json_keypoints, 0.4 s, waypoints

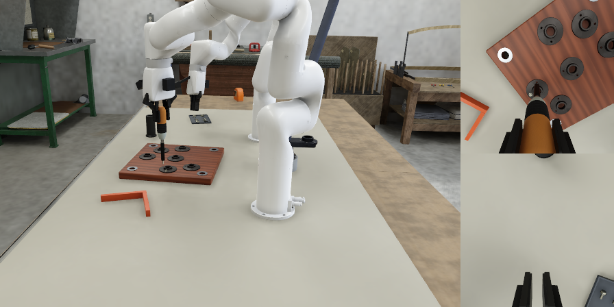R 366 -442 115, 6 25 -97, 49 -85 -19, 11. L 417 96 216, -2 0 -100, -63 -78 1, 31. Camera 164 1414 565, 2 -94 -34, -100 -3 2
{"right": {"points": [358.1, -472.5, 231.1, 358.2, -429.1, 118.1, 373.4, -455.5, 112.3]}, "left": {"points": [418.9, 96.0, 335.8, 400.7, 76.3, 216.1, 432.9, 116.0, 215.6]}}

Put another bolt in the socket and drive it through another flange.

{"right": {"points": [379.7, -522.4, 214.2, 362.8, -497.7, 96.9, 372.6, -526.9, 93.5]}, "left": {"points": [417.6, 95.9, 331.9, 404.4, 80.7, 211.9, 429.3, 111.5, 211.8]}}
